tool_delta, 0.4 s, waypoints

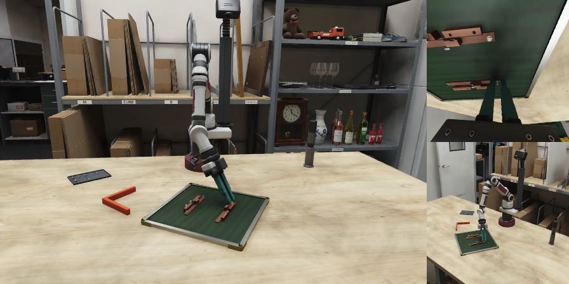R 60 425 877, 44 86 -24, 55 -5 83, 11. Camera 1212, 0 25 97, 100 -2 0

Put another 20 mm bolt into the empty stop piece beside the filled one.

R519476451500500502500
